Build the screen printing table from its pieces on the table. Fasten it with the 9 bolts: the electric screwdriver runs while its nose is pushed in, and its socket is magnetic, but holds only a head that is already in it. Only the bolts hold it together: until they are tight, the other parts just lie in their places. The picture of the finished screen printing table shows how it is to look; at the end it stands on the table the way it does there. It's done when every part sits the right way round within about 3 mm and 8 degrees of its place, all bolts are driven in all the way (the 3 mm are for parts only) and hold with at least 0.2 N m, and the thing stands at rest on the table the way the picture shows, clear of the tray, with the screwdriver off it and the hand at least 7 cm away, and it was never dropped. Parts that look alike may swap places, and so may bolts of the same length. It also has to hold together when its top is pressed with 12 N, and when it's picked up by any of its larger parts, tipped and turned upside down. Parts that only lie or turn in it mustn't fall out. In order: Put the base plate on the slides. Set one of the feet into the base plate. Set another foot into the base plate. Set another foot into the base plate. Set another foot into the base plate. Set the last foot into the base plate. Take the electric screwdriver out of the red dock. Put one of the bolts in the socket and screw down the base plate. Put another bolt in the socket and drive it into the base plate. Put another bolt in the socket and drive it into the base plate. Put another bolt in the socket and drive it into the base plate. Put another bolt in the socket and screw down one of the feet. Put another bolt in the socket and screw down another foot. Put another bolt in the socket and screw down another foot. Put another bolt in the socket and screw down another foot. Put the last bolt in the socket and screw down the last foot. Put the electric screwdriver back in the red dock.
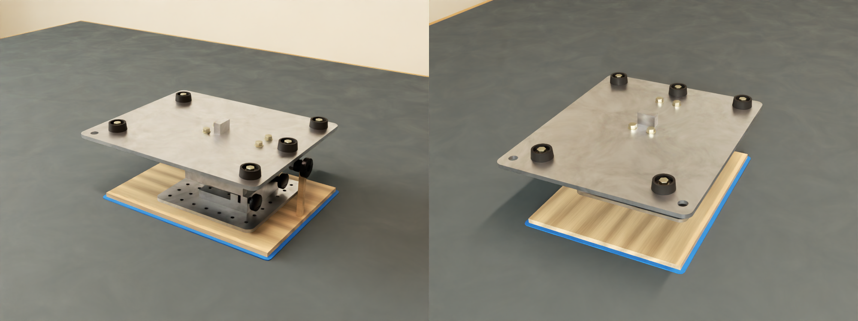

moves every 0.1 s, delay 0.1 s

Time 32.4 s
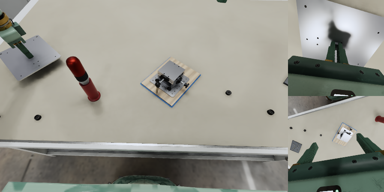C559 R537525294503600500400503498110e600488276 L376601359497600499431498572008e382535288

L522457488501508500500e492467488
L524455486500508499500e497459489
L524455485499508499500e500459489
L525455486499509500500e504461490
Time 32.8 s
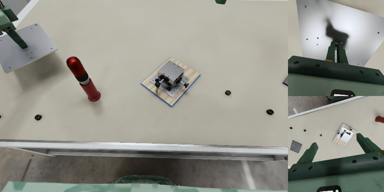C559 R537526295503600500400503498110e600489276 L385584354497600501440498580008e379522283

Re500502500 L525454486500509500500
L526452486500509500500e508466490
L527457486499510500500e510468490
L529456485500511500500
